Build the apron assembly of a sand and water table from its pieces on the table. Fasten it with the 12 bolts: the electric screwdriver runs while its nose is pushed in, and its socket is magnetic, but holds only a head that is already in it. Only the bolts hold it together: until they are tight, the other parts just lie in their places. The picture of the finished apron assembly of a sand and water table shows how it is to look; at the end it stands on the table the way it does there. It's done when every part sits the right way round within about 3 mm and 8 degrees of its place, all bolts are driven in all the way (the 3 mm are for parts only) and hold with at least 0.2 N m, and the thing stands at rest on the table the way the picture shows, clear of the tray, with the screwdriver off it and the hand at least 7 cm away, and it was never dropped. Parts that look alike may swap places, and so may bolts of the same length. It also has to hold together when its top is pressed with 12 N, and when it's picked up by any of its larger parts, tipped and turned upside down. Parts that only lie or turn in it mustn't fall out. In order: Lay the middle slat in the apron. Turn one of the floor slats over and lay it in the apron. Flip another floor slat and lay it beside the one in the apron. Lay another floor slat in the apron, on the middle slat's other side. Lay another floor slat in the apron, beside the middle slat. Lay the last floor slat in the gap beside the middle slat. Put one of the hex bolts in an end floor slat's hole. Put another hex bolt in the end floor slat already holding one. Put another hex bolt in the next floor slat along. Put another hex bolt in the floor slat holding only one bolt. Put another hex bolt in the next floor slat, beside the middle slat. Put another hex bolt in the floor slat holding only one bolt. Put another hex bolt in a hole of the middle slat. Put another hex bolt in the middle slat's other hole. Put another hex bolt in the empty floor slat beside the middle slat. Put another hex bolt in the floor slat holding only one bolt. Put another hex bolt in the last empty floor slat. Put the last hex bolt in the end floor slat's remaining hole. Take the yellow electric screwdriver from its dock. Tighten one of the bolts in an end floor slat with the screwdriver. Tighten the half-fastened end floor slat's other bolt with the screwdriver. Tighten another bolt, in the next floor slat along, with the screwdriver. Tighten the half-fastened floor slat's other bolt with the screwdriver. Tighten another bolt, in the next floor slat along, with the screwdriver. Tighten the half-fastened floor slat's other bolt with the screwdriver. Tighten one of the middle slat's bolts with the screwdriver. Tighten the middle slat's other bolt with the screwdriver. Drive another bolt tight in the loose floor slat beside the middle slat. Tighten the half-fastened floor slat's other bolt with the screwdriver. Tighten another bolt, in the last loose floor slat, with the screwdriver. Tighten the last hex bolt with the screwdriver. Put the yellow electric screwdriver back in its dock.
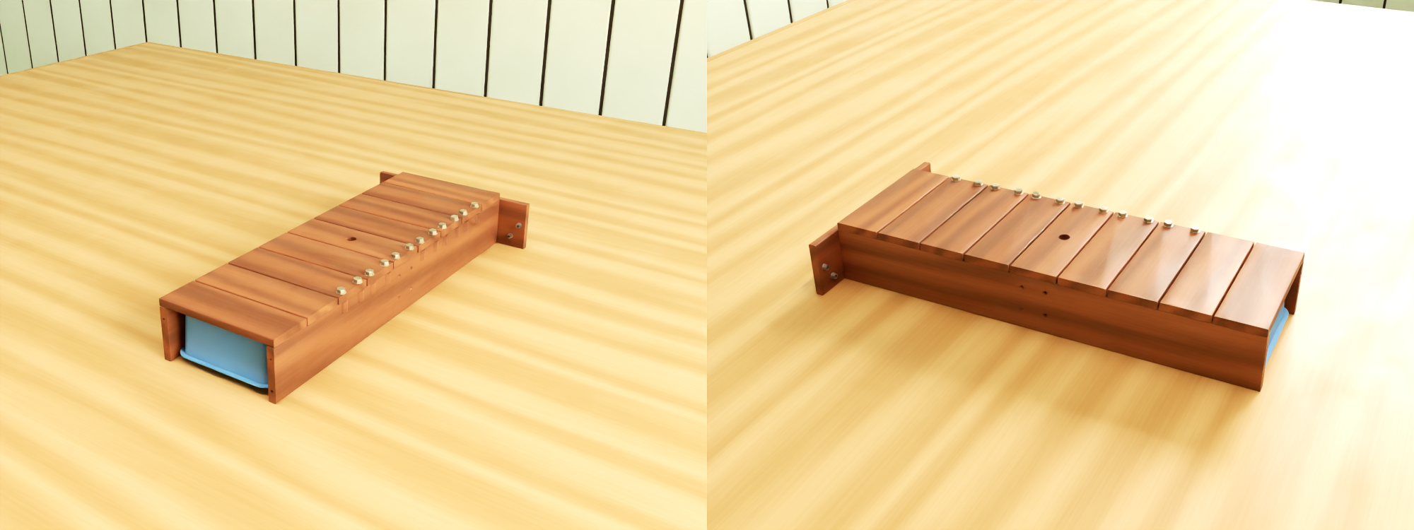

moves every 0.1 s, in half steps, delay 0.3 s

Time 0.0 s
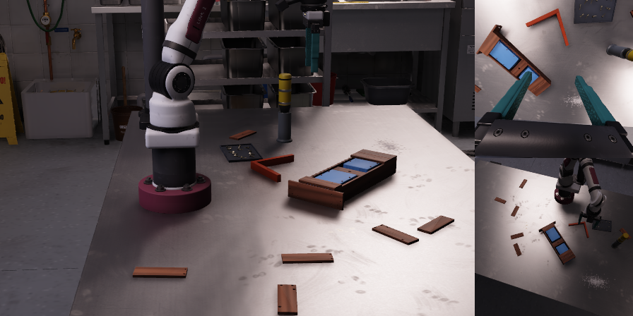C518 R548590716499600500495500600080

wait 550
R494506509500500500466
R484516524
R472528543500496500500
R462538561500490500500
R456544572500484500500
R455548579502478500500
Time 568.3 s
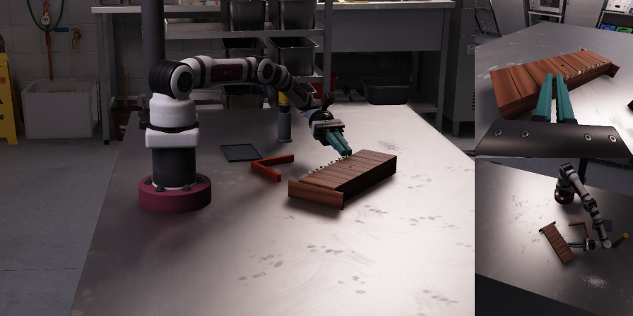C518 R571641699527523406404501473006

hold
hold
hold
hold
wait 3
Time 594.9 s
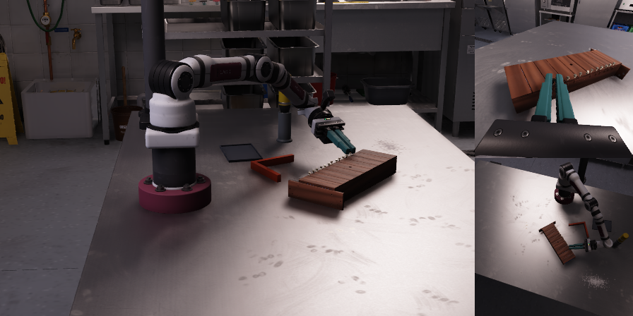C518 R574641702535524410407501464006

hold
hold
hold
hold
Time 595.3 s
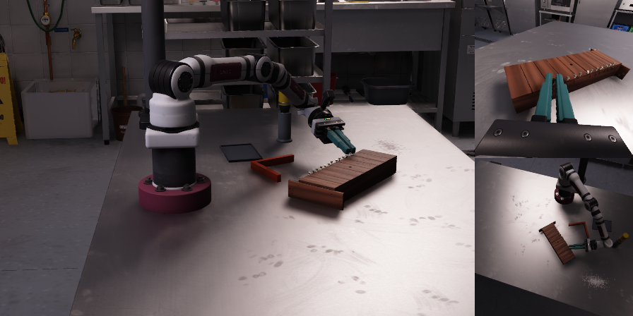C518 R574641702535524410407501464006

hold
hold
hold
hold
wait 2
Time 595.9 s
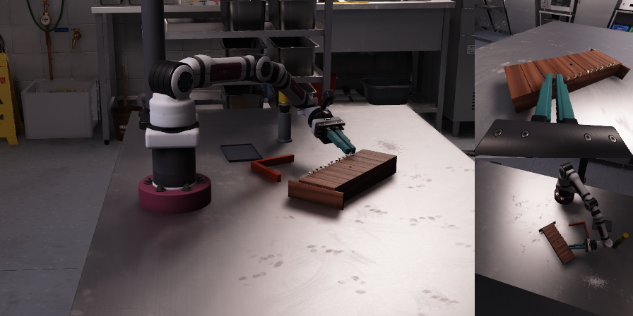C518 R574641702535524410407501464006

hold
hold
hold
hold
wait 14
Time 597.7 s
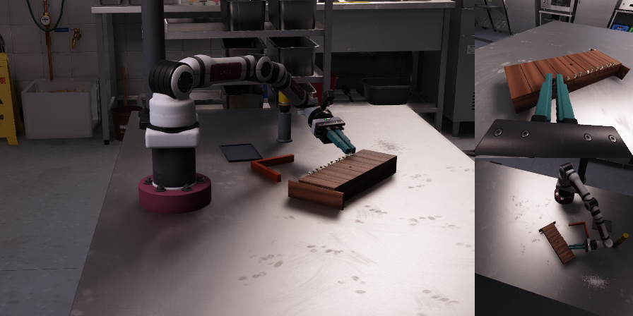C518 R574641702535524410407501464006

hold
hold
hold
hold
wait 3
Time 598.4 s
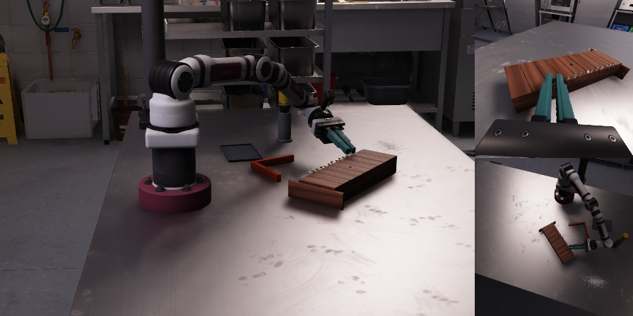C518 R574641702535524410407501464006

hold
R500502500
R500506500
R498506500
R498504500500500500515
R498502500500500500506
hold
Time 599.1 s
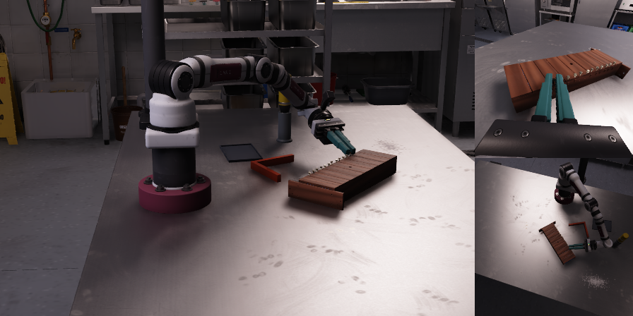C518 R574641702535524409407501464006

hold
hold
hold
R500498500500500500540
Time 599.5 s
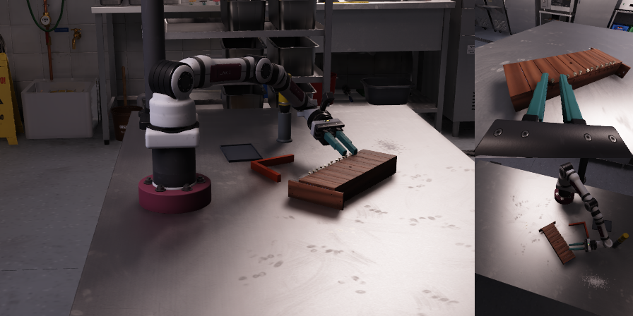C518 R573642702535524409407501464013

R500484500500500500540
R500464502502500500540
R499438504506502499536
R496418511512506500500
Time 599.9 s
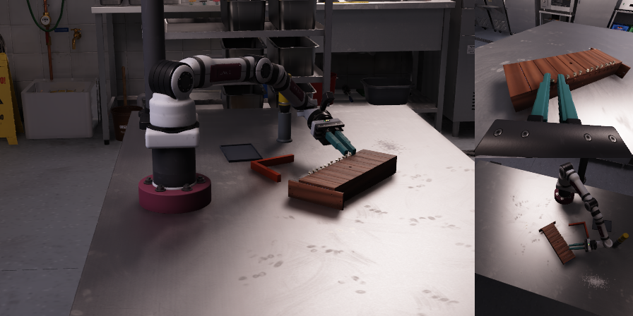C518 R573641702535524409407501464013

R490410520524510499500
R484414532534514497500
R480422543542516497500
R478428552546516497500
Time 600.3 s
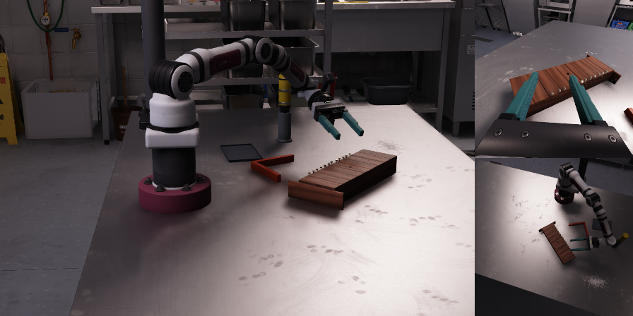C518 R573628704533530411406504466056

R475438556546518497500
R474448561546518497500
R471458565547518499500
R470464572547518499500
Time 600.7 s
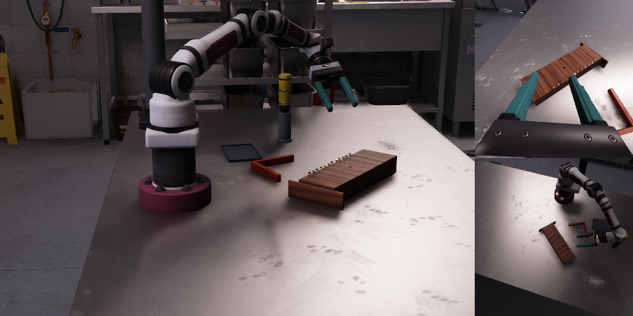C518 R569612713525556421403514479056

R468470574547518499500
R469476576549518498500
R469480576548518496500
R469482578548518496500
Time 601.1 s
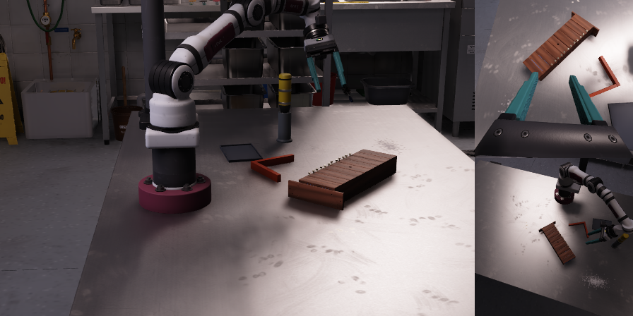C518 R562603727517579441402519497056

R469484578549518498500
R468484580551518498500
R466486581551518498500
R466488581551518498500
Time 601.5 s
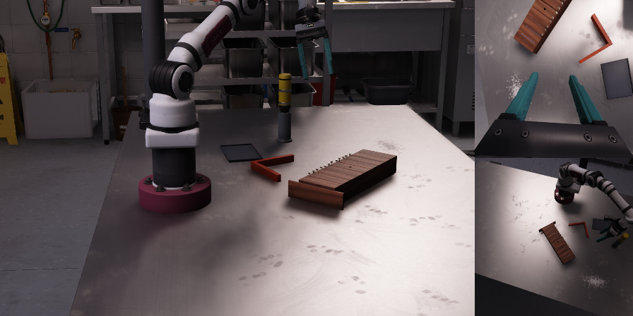C518 R556599742513594468403519515056

R466490581551516498500
R466490583551516498500
R463496587547516499500
R462504592542516497500
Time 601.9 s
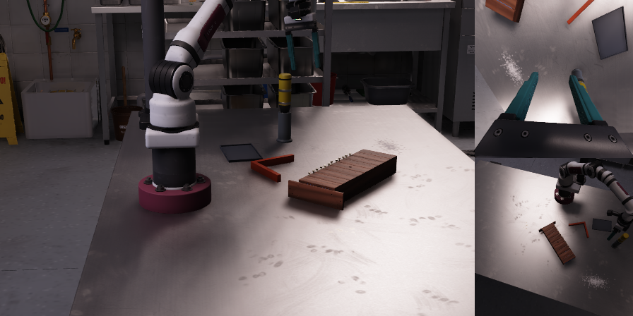C518 R548597757513599499406512532056

R466520583530510498500
R475536564520506500500
R486556540
R495570517
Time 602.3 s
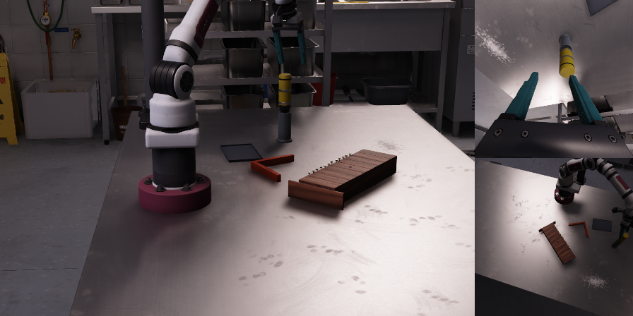C518 R540596775516595527411502545056

R500576502
R502574500
R500568500
R500560500
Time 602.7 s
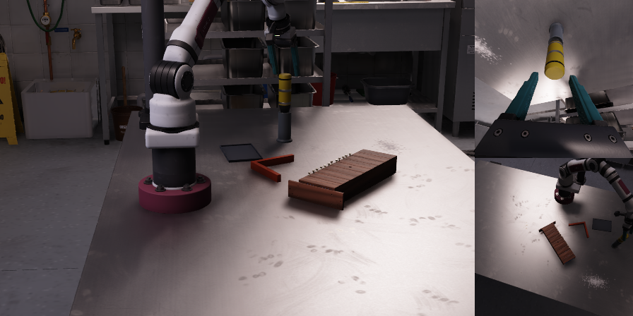C518 R538608782516593533411499546056

R500546498
R500532498
R500518500
hold
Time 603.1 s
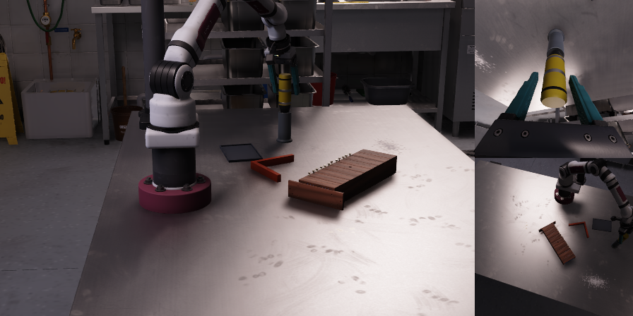C518 R538621782516593533411499546056

hold
R500500500
hold
hold
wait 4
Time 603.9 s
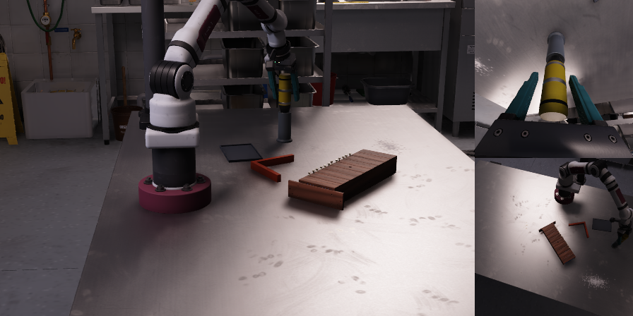C518 R538625782516593533411499546056

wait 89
R500500500500500500460
R500500500500500500460
R500500500500500500460
hold
hold
hold
R500500500500500500460
R502500498500500500490
R502498500500500498490
R502480500500500498490
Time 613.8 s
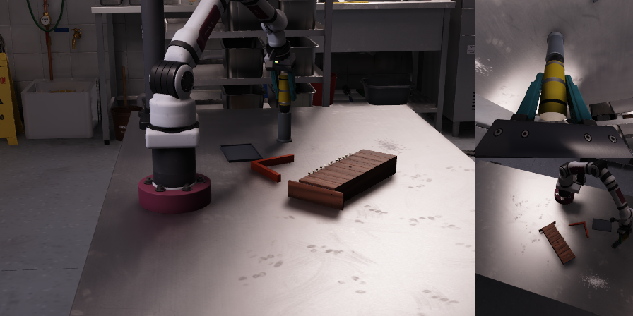C518 R538625782516593533411499546037

R502456502
R501424504
R501408504
R502400500
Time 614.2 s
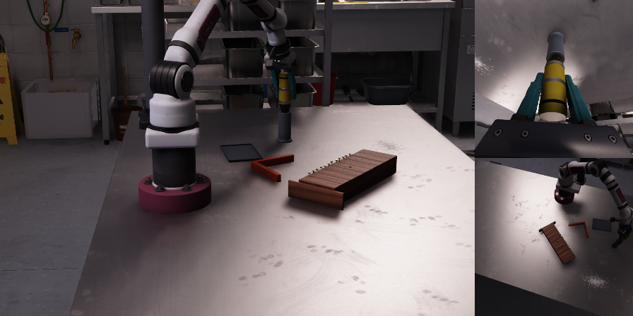C518 R538622782516593533411500546037

R502404489
R502420461
R504440430
R503462407
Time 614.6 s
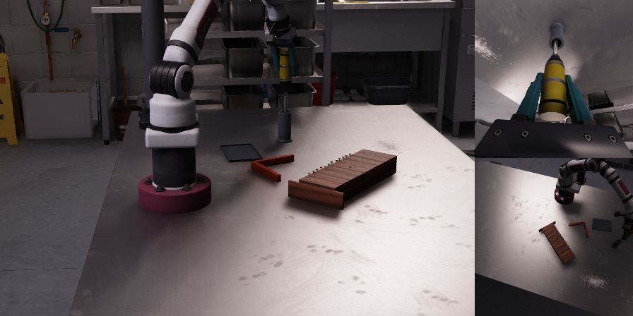C518 R538604782517593533411500546037

R504476393
R503486387
R505492387
R505496387
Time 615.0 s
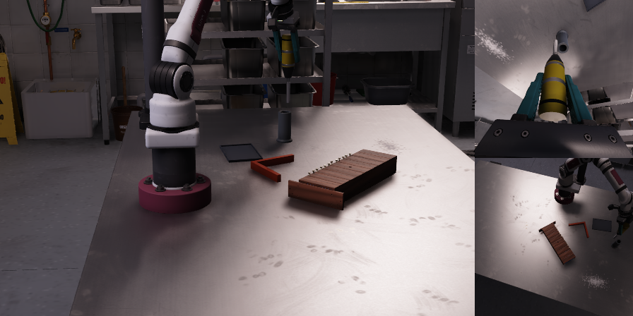C518 R539593767517593534411499546037

R505500387
R502502383
R502502381
R504502383
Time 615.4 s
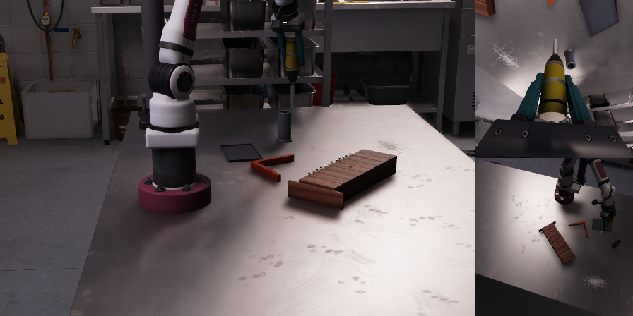C518 R540592744517593534411499546037

R507502384
R507504384
R507506384
R505510385
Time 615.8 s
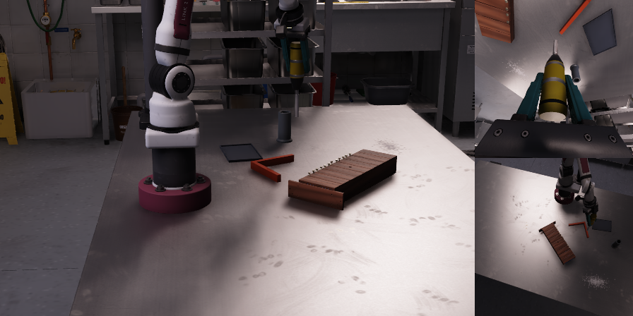C518 R541593721516593534411499546037

R505512385
R505516387
R506518389
R504530391496502501500
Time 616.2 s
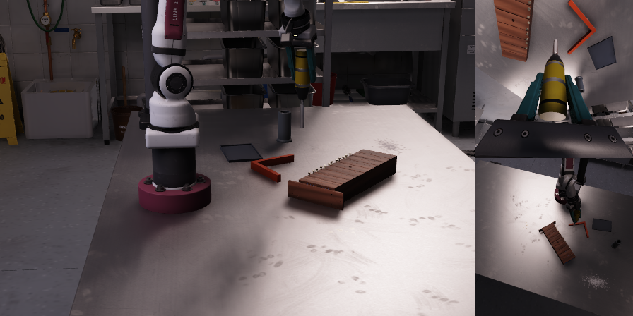C518 R543594697516592534411499545037

R504540399
R501550424
R500552453
R499544478
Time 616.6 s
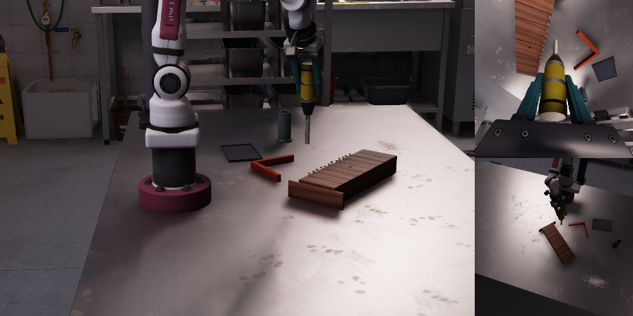C518 R544599675516593534411499546037

R500532492
R500516498
hold
hold
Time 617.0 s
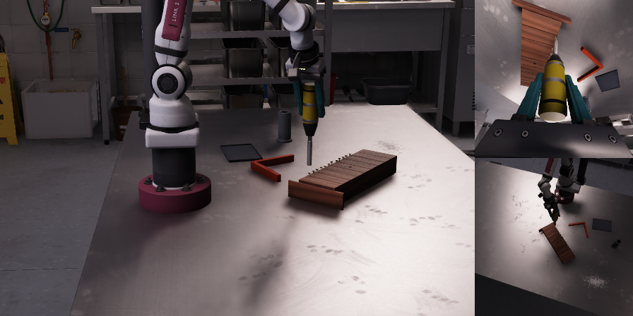C518 R544609667516593533411499546037

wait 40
R500500500
R500504502
R501506504
R502506502
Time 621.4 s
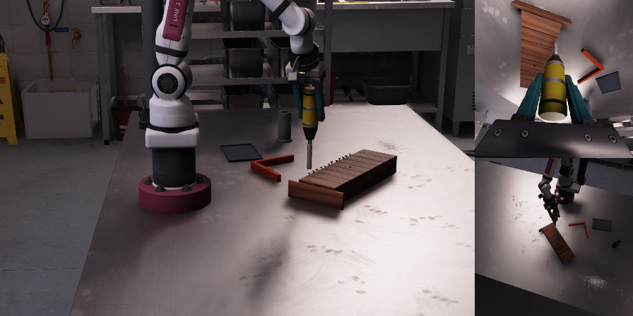C518 R544610667516593533411499546037

R502504500
R500504498
hold
R500504498
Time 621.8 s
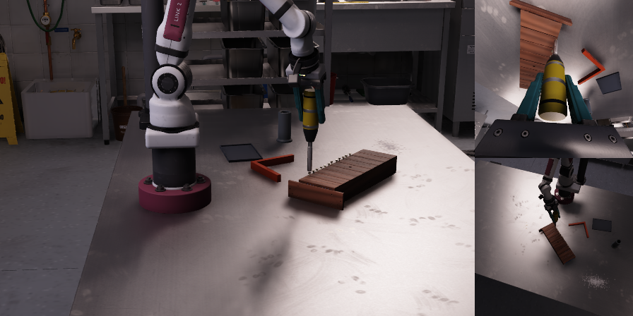C518 R545612667516593533411499546037

R500504500
hold
R500504502
hold
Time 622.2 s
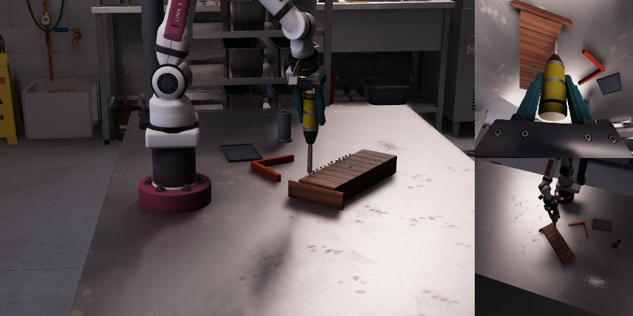C518 R545612667516593533411499546037

R500506502
R500506502
R500508502
R500508500
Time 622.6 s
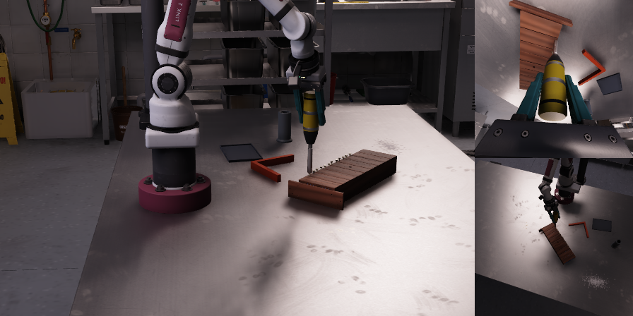C518 R545613667516593533411499546037

hold
hold
R500506502
hold
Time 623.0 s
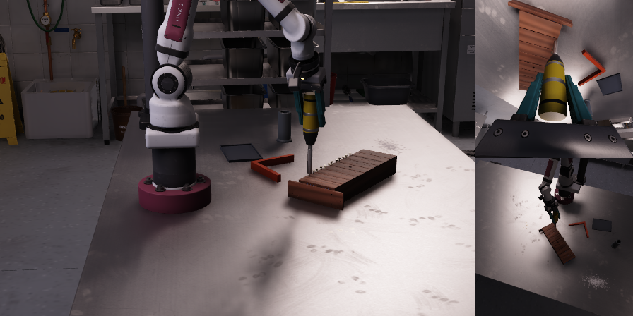C518 R545614667516593533411499546037

hold
hold
hold
hold
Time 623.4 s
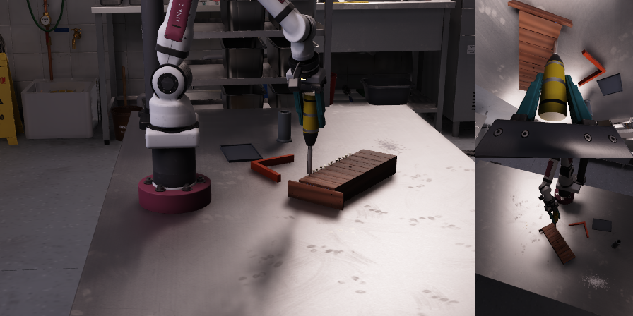C518 R545614667516593533411499546037

hold
R500506500
hold
hold
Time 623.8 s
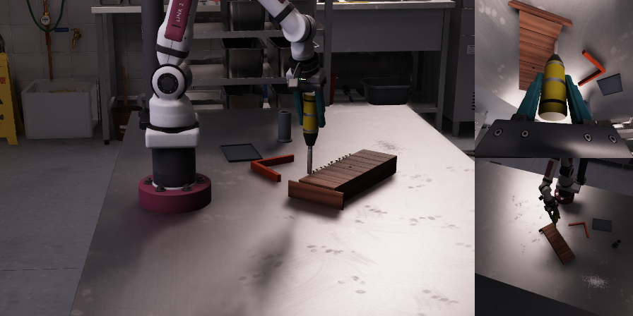C518 R545614667516593533411499546037

hold
hold
hold
hold
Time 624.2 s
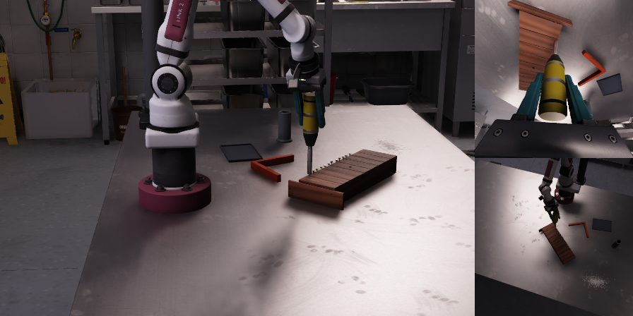C518 R545614667516593533411499546037

R500506500
hold
hold
hold
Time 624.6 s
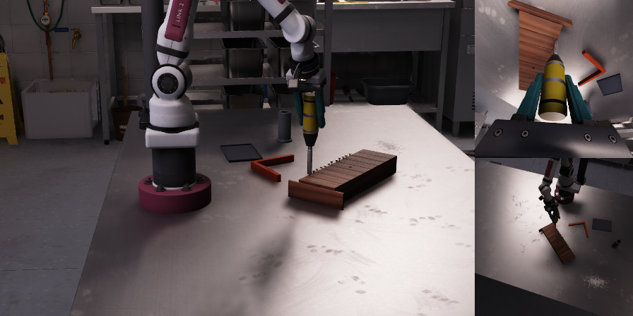C518 R545614667516593533411499546037

hold
hold
hold
hold
